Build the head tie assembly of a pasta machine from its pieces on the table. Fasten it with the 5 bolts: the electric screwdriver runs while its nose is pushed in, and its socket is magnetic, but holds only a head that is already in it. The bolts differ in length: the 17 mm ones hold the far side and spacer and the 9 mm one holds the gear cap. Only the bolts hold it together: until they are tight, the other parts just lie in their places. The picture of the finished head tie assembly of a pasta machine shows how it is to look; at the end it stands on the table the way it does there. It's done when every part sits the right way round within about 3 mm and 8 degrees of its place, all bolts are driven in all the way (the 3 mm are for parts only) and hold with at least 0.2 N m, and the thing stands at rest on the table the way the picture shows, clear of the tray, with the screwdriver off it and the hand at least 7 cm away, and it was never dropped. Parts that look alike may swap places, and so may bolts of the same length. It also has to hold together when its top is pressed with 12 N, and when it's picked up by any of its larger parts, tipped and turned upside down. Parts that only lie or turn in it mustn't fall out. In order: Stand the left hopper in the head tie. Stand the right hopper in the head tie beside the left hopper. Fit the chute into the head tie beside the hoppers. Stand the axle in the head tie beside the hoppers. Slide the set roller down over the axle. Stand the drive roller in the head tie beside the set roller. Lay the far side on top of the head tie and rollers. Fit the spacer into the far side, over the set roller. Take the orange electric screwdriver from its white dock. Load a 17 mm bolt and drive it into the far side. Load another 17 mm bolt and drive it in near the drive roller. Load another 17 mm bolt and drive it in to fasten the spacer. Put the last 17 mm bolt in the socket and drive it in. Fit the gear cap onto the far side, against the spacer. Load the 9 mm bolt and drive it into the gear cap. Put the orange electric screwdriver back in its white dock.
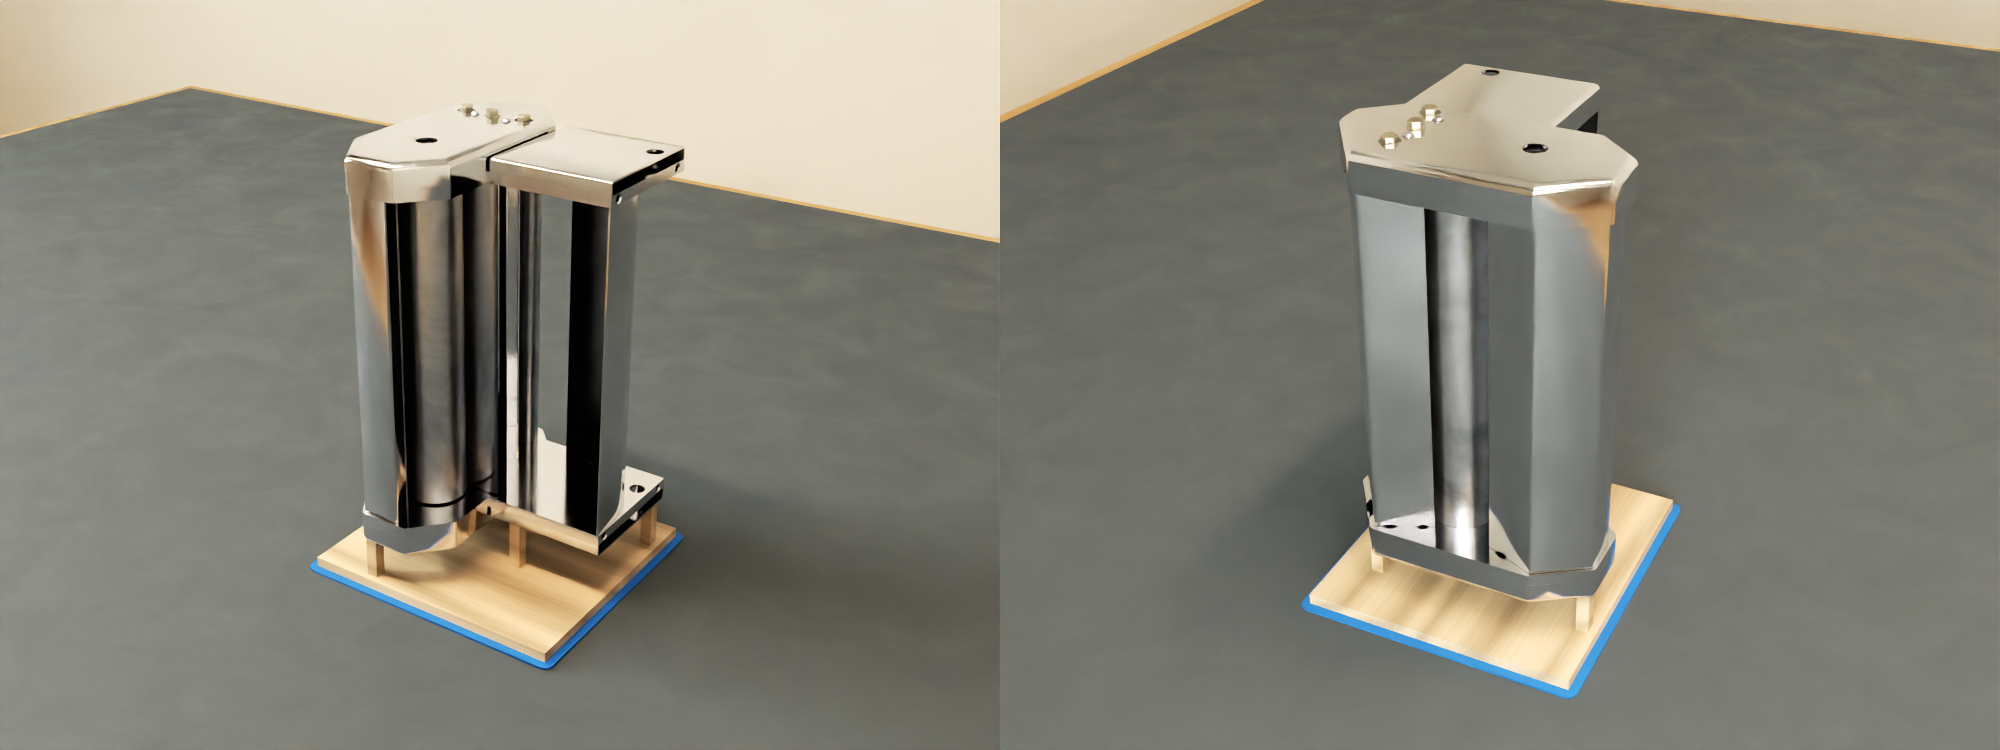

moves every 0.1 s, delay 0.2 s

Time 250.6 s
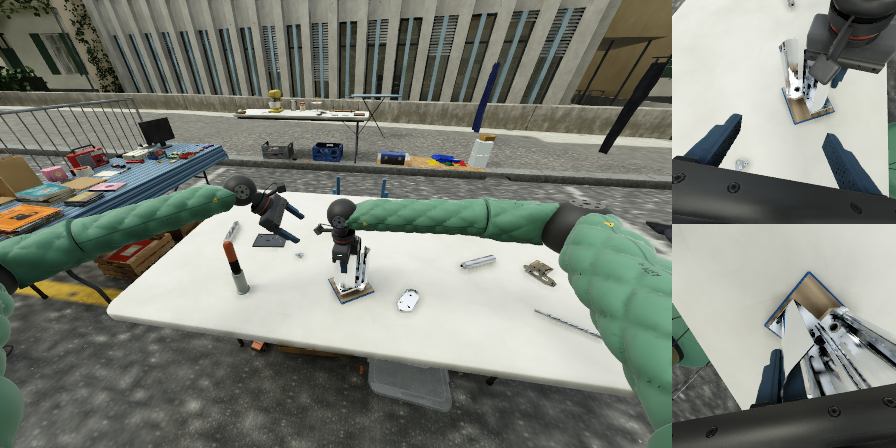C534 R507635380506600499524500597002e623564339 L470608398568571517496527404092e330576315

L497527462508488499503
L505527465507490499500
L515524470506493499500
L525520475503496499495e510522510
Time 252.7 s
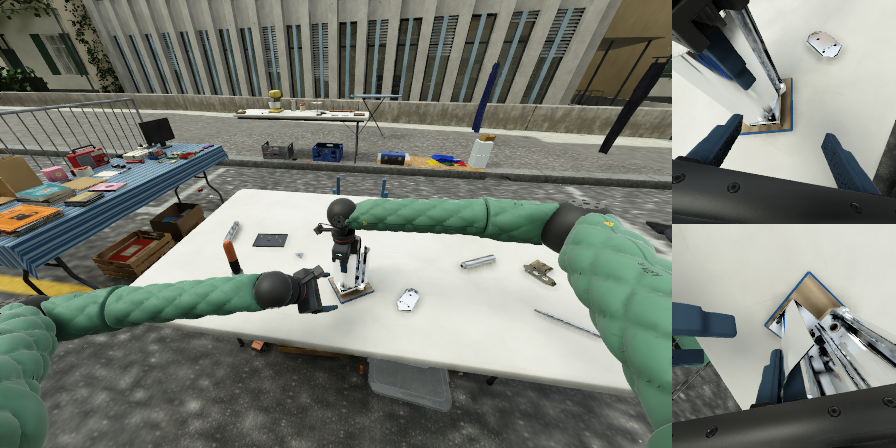C534 R507635381505600499524500597002e622564339 L497639363562562549523545414090e339605315

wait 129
R501499499
R501496499
R500494499
R500493499
R501495498
R501497498
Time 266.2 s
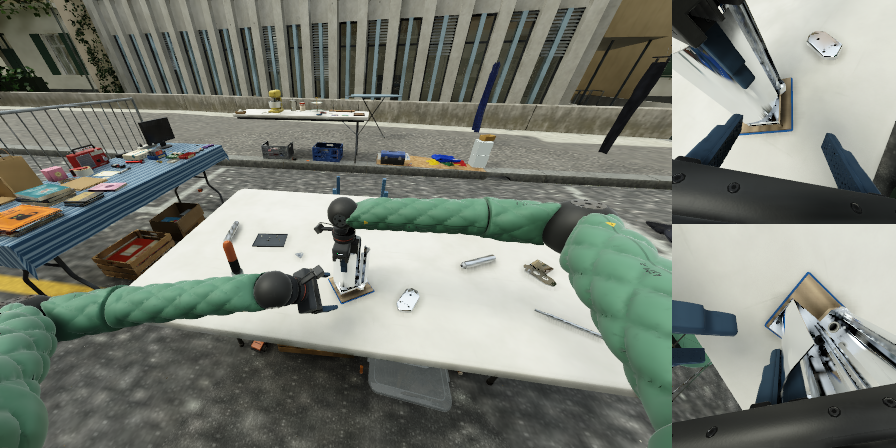C534 R507634381505600499524500597002e623563339 L497639363562562548523545414090e339605315

hold
hold
hold
hold
hold
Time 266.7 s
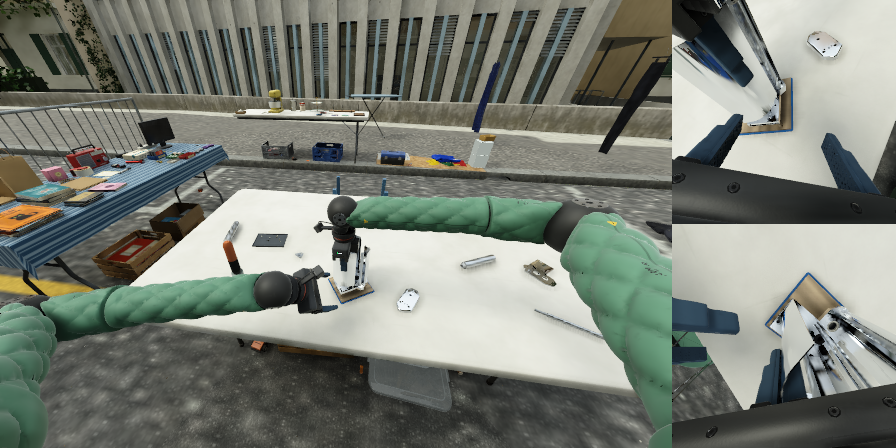C534 R507633380505600499524500597002e623563339 L497639363562562549523545414090e339605315

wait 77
R501499500
R503500501
R504500501
hold
hold
hold
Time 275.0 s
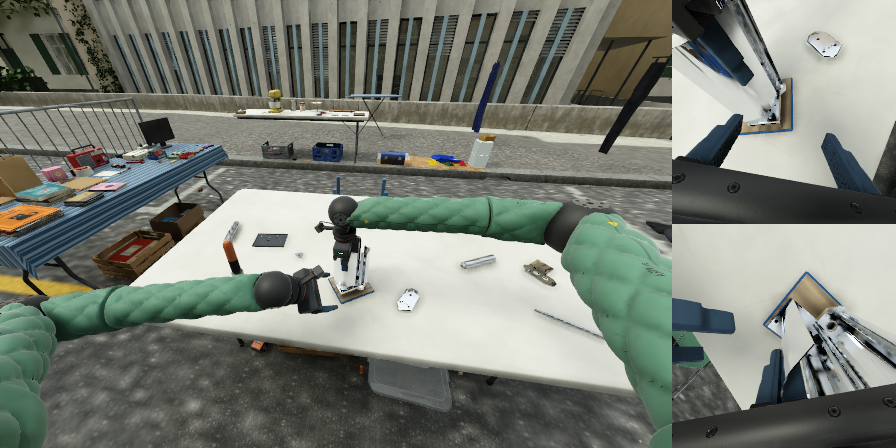C534 R508633381505600499524500597002e624563339 L497639363562562548523545414090e339605315

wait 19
R500498498
R499498498
hold
hold
hold
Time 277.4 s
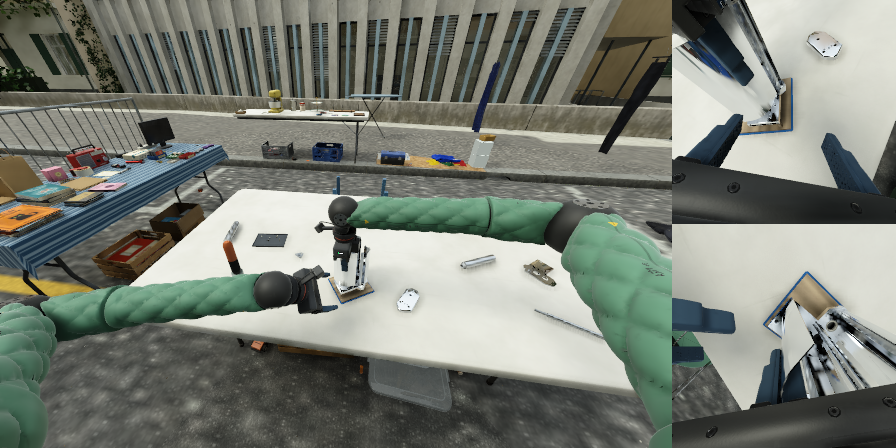C534 R508633381505600499524500597002e623563339 L497639363562562549523545414090e339605315

hold
hold
hold
hold
hold
hold
hold
hold
hold
hold
hold
hold
hold
hold
hold
hold
hold
hold
hold
hold
hold
R500498499
hold
R501498499
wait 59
R501499499
hold
R501500499
R500500499
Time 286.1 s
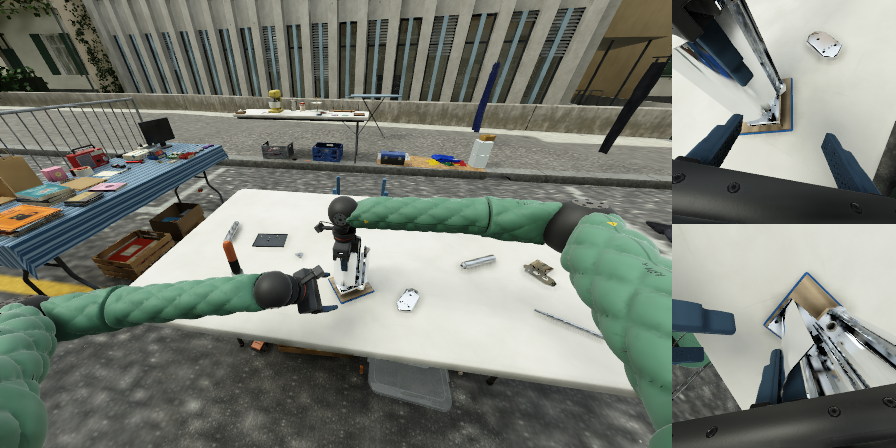C534 R508633381505600499524500597002e623563339 L497639363562562549523545414090e339605315

R500501499
hold
R501500499
R501501499
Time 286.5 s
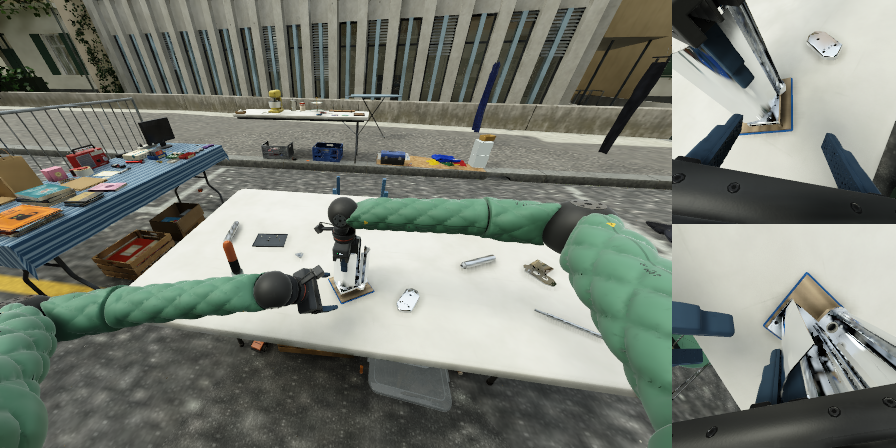C534 R507634381505600499524500597002e623564339 L497639363562562549523545414090e339605315

hold
R501499499
hold
hold
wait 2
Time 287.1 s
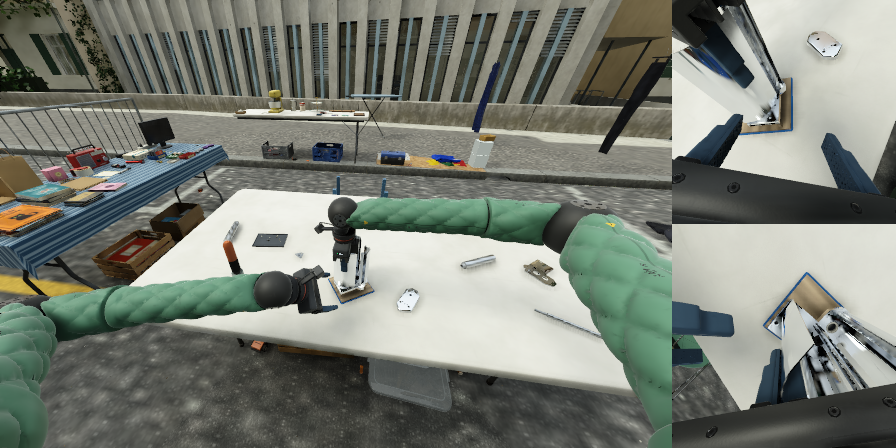C534 R507634381505600499524500597002e623564339 L497639363562562548523545414090e339605315

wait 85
R500500499
R500499498
hold
hold
hold
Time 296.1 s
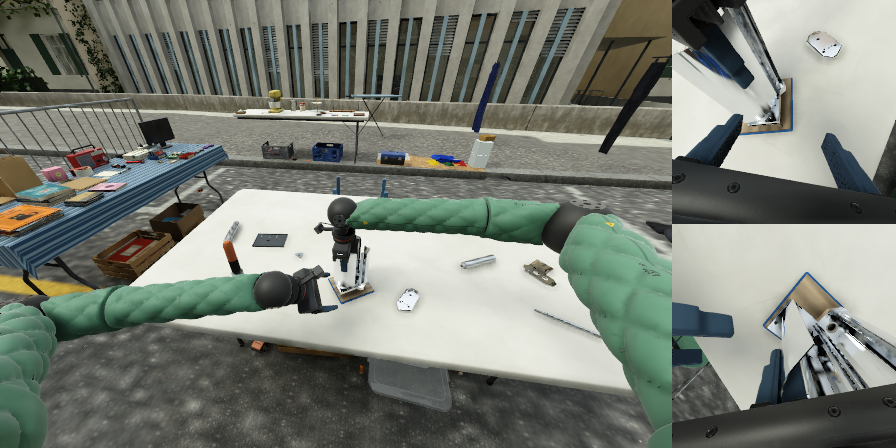C534 R507634381505600499524500597002e623564339 L497639363562562549523545414090e339605315

hold
R501499499
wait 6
R501499498
R502499498
hold
R501500498
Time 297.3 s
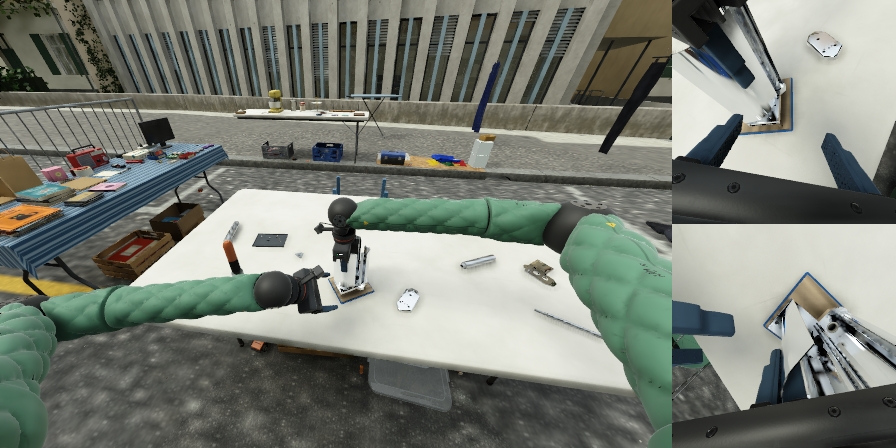C534 R507634381505600499524500597002e623564339 L497639363562562549523545414090e339605315

R500500498
R499500498
hold
R501499498
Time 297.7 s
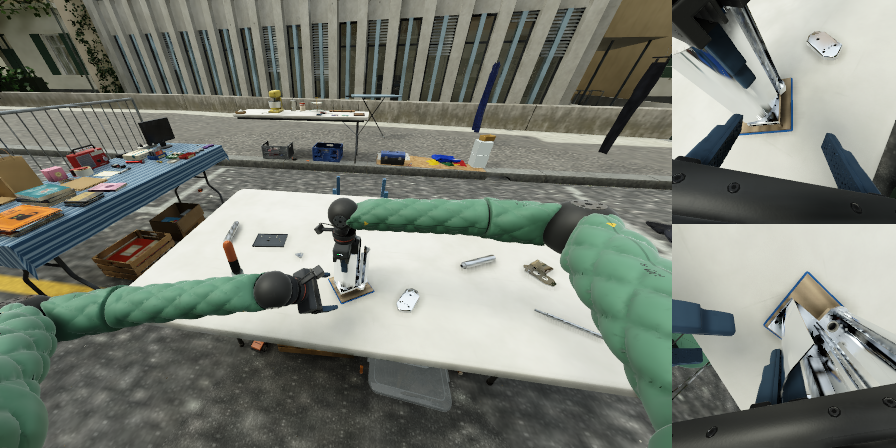C534 R508634381505600500524499597002e623564339 L497639363562562549523545414090e339605315

hold
hold
hold
hold
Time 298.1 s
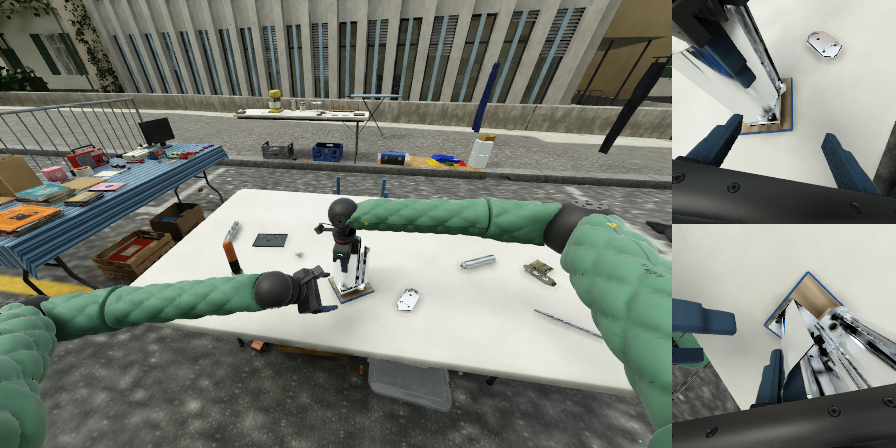C534 R508634381505600499524499597002e623564339 L497639363562562549523545414090e339605315

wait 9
R501500499
R500500498
hold
hold
hold
R501500498
hold
hold
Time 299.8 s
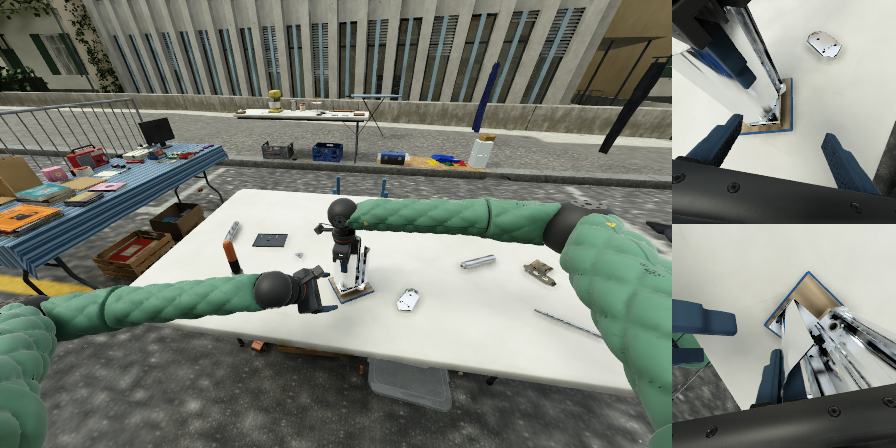C534 R507634380505600499524499597002e623564339 L497639363562562549523545414090e339605315

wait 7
R502500498
R501500498
hold
hold
R500500498
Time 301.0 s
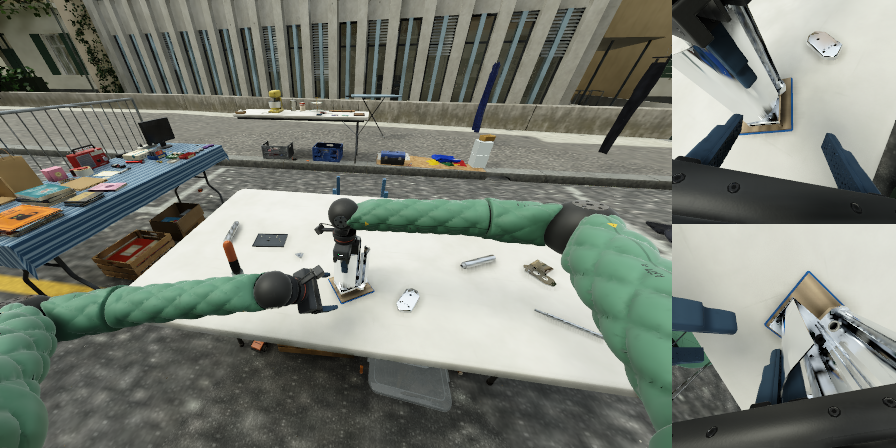C534 R508634380505600500524499597002e624564339 L497639363562562549523545414090e339605315

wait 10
R501500499
R502499498
hold
hold
R499499499
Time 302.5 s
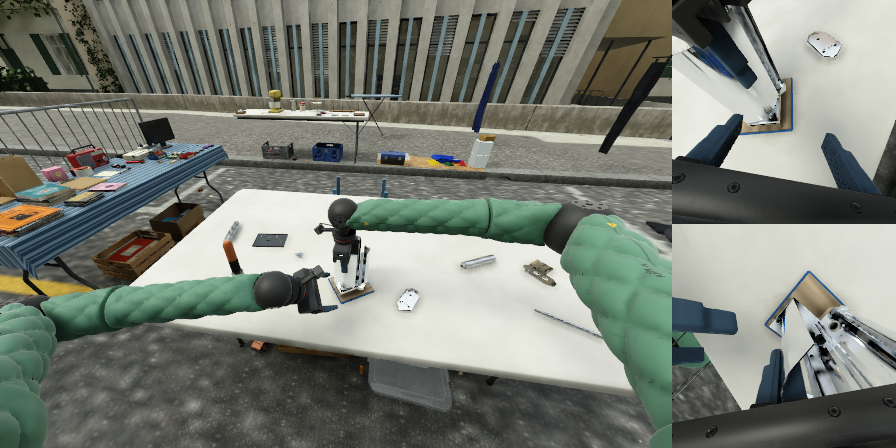C534 R508634380505600499524500597002e624564339 L497639363562562549523545414090e339605315

R498499498
hold
hold
R502500499
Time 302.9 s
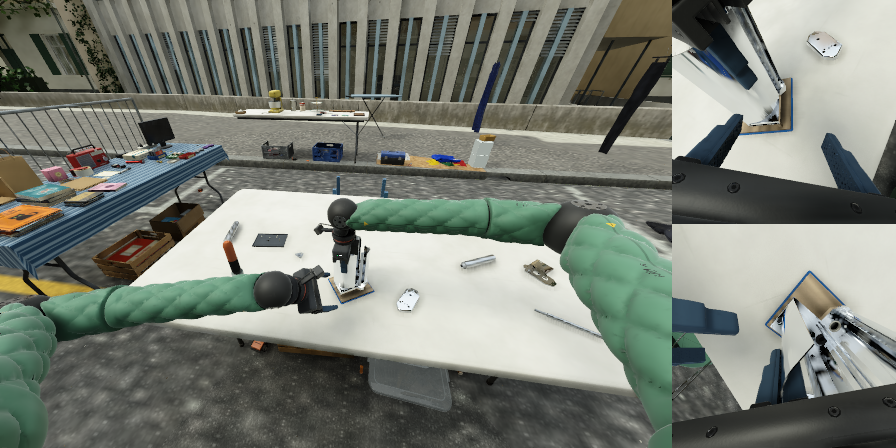C534 R507634380505600499524500597002e623564339 L497639363562562549523545414090e339605315

hold
hold
hold
hold
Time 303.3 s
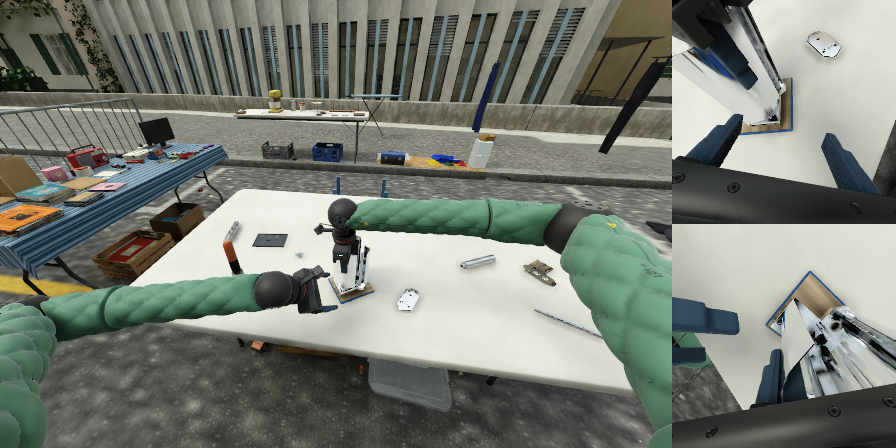C534 R507634380505600499524500597002e623564339 L497639363562562549523545414090e339605315

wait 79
R501499499
R502496498500500502500
R504493498501500504500
R507493497503500508500
R508494496505500511500
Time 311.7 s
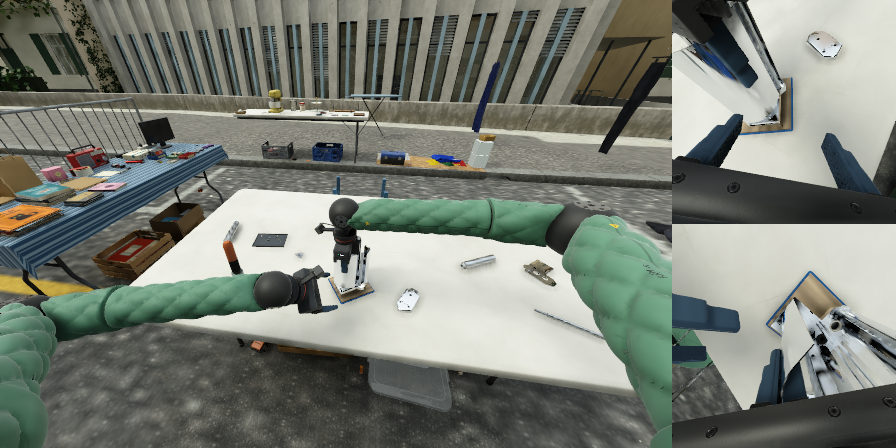C534 R508634380503600499524500597002e624564338 L497639363562562548523545414090e340605315

R508496497504499511500
R506497497503499509500
R504498498502500507500
R503498498502500505500
